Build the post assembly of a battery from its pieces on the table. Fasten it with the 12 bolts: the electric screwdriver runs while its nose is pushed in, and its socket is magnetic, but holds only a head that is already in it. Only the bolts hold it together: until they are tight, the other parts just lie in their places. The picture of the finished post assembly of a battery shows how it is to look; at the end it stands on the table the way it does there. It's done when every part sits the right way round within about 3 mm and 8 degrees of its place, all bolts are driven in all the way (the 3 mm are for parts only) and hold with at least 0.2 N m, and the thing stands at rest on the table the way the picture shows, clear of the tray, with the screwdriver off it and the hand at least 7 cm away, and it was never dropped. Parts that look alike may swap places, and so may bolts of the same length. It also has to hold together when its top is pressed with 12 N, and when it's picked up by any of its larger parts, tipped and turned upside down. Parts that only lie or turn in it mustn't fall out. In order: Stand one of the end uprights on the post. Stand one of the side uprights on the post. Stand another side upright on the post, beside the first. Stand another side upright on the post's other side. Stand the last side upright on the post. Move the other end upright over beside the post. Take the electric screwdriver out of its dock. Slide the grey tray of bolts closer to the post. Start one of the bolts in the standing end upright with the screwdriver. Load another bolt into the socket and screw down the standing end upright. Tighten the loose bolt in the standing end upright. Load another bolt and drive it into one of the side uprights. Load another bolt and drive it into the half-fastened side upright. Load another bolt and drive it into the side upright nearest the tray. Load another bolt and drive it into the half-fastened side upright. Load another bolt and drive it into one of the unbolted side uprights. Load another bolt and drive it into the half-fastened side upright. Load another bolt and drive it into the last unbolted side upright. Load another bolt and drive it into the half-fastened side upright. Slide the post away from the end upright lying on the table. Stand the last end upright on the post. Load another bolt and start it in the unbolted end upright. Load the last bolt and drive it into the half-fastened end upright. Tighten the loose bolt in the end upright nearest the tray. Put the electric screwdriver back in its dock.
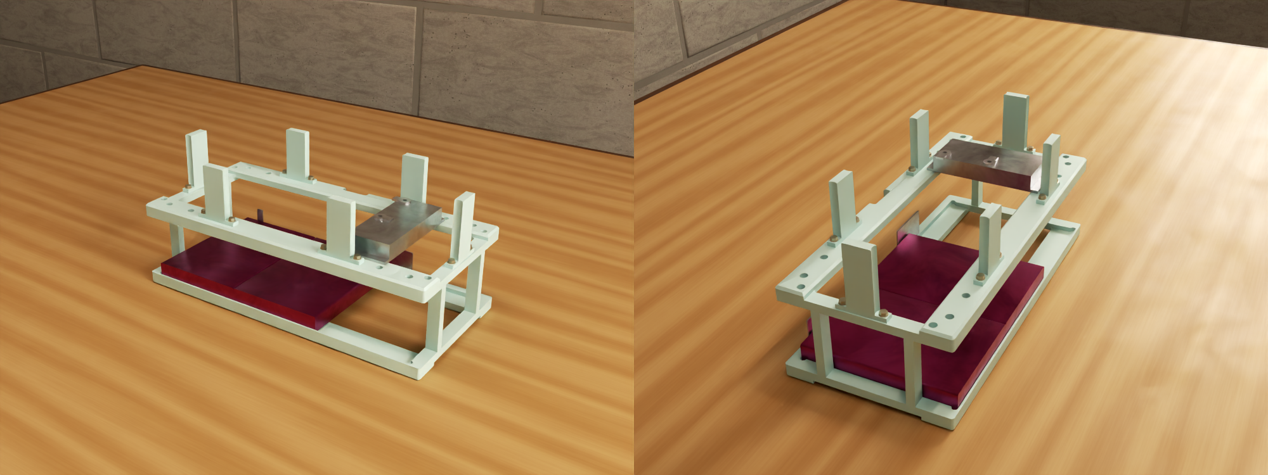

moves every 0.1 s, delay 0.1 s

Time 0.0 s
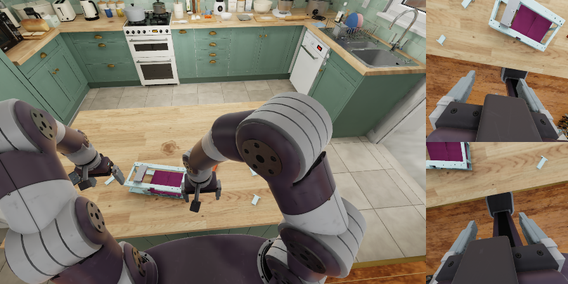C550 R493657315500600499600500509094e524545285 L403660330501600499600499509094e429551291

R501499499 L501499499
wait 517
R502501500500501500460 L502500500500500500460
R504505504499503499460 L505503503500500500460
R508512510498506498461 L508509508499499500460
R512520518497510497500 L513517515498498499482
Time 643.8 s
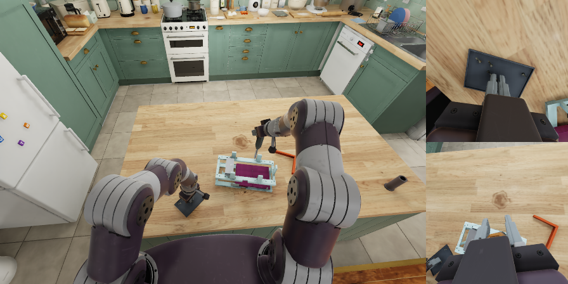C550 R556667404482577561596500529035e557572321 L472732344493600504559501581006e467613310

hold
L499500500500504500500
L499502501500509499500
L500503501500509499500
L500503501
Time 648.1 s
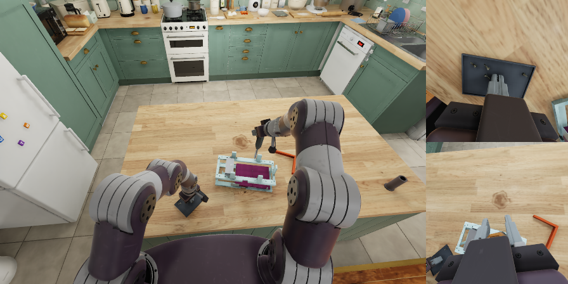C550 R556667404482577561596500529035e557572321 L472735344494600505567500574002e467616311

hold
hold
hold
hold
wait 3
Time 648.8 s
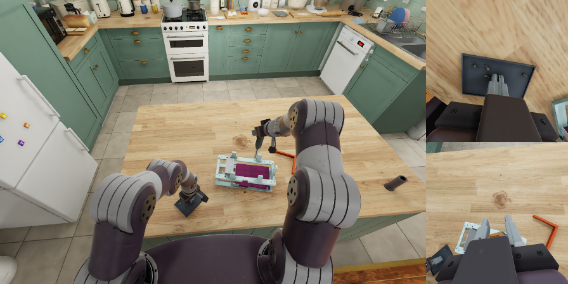C550 R556667404482577561596500529035e557572321 L472735344494600505567500574002e467616311

hold
hold
hold
hold
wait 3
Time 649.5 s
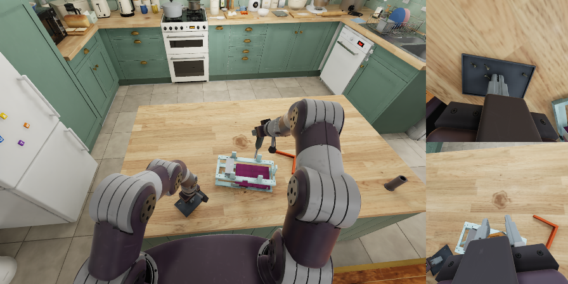C550 R556667404482577561596500529035e557572321 L472735344494600505567500574002e467616311

hold
hold
hold
hold
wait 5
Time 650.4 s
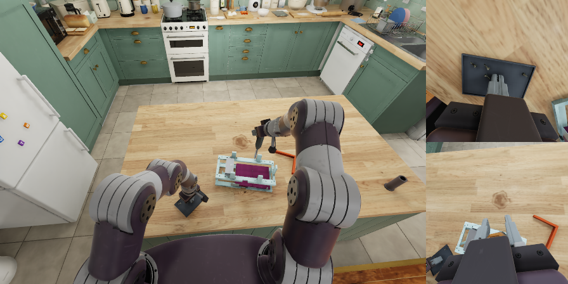C550 R556667404482577561596500529035e557572321 L472735344494600505567500574002e467616311

hold
R500498498
R502499498
R502500498
R501500498
R500501498
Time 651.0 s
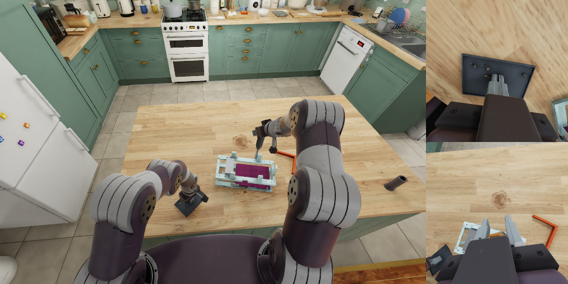C550 R556668404482577561596500529035e558572321 L472735344494600505567500574002e467616311

R500501498
R500501498
R499500498
R499500498
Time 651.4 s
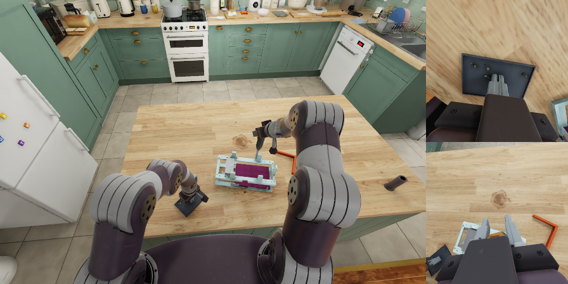C550 R557669404482577561596500529035e558573321 L472735344494600505567500574002e467616311

hold
R499499498
R499500498
hold
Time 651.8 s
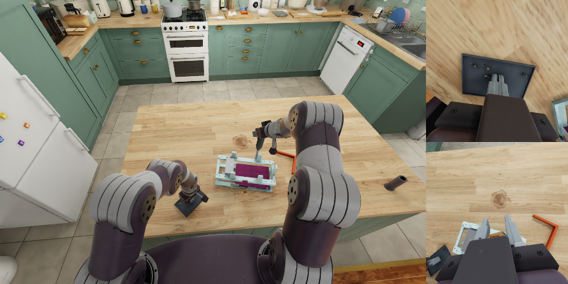C550 R557669404482577561596500529035e558573322 L472735344494600505567500574002e467616311

R499498498 L499499499
hold
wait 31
R499498497
hold
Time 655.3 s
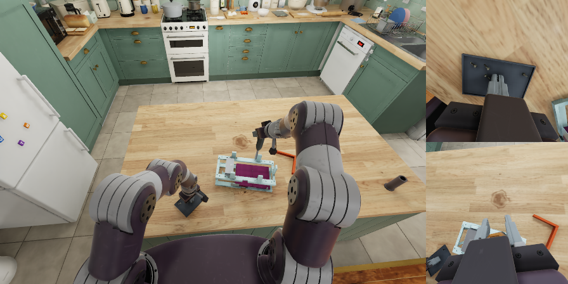C550 R557669403482577561596500529035e558573321 L472735344494600505567500574002e467616311

R500499498
hold
R499499499
R499500498
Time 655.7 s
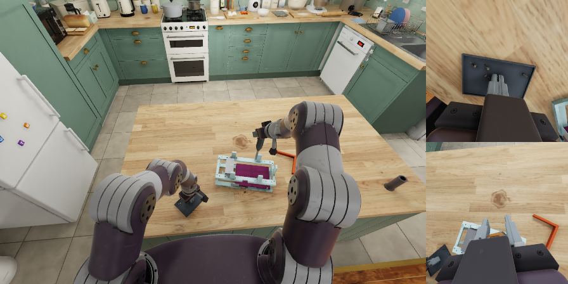C550 R557670403482577561596500529035e558574321 L472735344494600505567500574002e467616311

hold
R499499498
R498499498
R498500498
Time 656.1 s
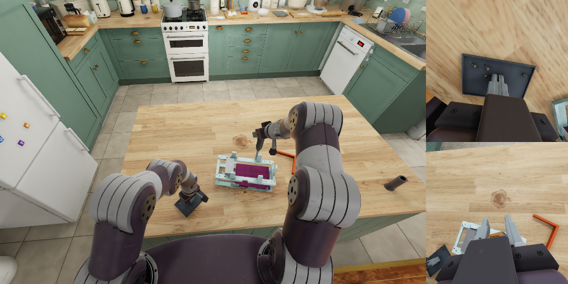C550 R557670403482577561596500529035e558574322 L472735344494600505567500574002e467616311

R499500498
hold
R500499498
R499500498
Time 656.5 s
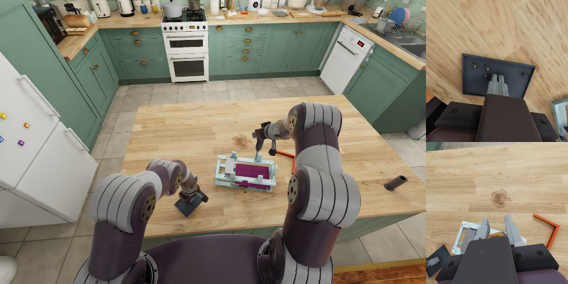C550 R557671403482577561596500529035e558575322 L472735344494600505567500574002e467616311

hold
R499498498
hold
hold
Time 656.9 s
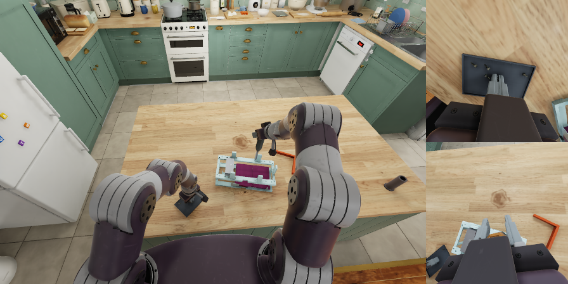C550 R557671403482577561596500529035e558575322 L472735344494600505567500574002e467616311

hold
hold
hold
hold
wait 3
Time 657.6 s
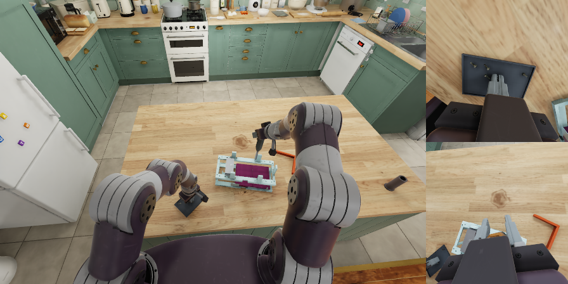C550 R557671403482577561596500529035e558575322 L472735344494600505567500574002e467616311

hold
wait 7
R499500498
R499504498
R499507498
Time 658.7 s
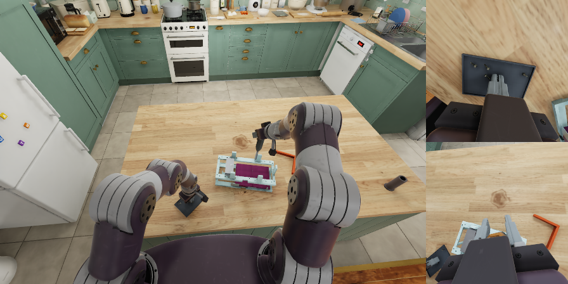C550 R557671403482577561596500529035e558575322 L472735344494600505567500574002e467616311

hold
R499505499
hold
hold
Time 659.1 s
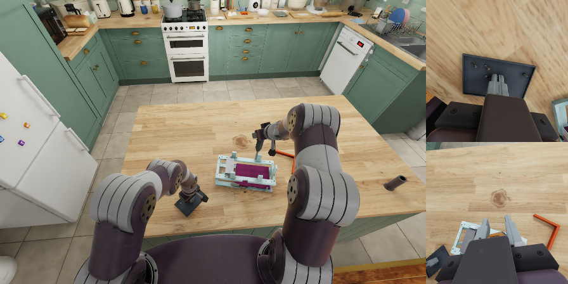C550 R557672404482577561596499529035e559576323 L472735345494600505567500574002e467616311

R500504498
hold
hold
R499503498
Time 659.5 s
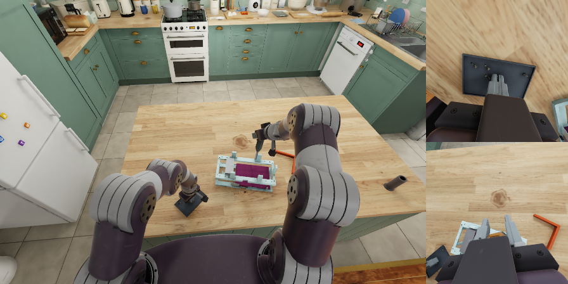C550 R557672404482577561596500529035e559576323 L472735345494600505567500574002e467616311

hold
hold
hold
R500504498
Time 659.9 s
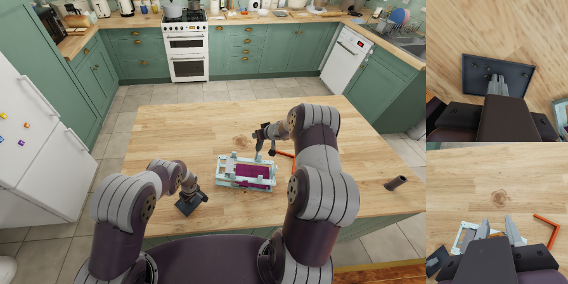C550 R557672404482577561596499529035e559576323 L472735345494600505567500574002e467616311

hold
hold
hold
R499504498
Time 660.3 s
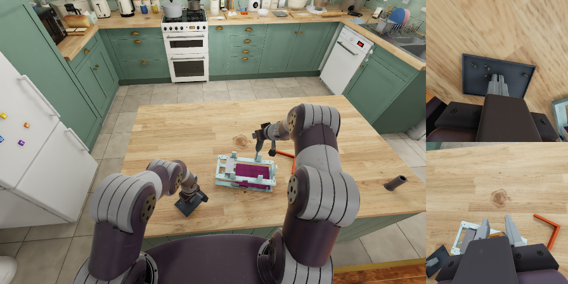C550 R557672404482577561596500529035e559576323 L472735345494600505567500574002e467616311

hold
hold
hold
hold
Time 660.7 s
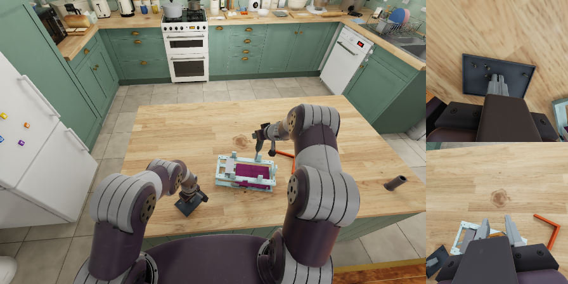C550 R557672404482577561596499529035e559576323 L472735345494600505567500574002e467616311

hold
R499504498
hold
hold
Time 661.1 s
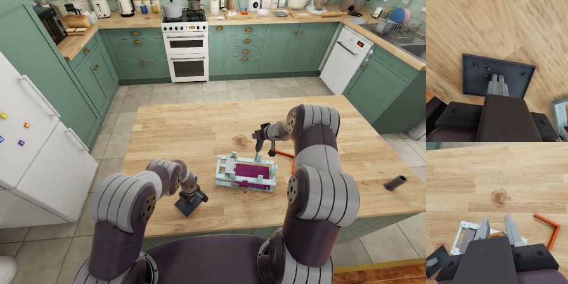C550 R557673404482577561596499529035e559576323 L472735345494600505567500574002e467616311

R500504498
hold
hold
R499504498
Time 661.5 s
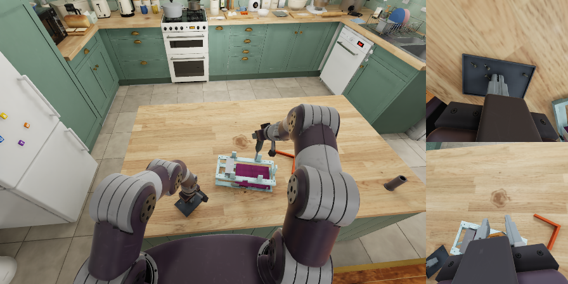C550 R557673404482577561596500529035e559576323 L472735345494600505567500574002e467616311

hold
hold
hold
hold
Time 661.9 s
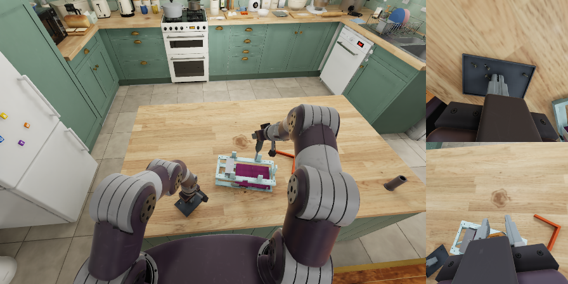C550 R557673404482577561596500529035e559576323 L472735345494600505567500574002e467616311

hold
hold
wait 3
Re503492516
hold
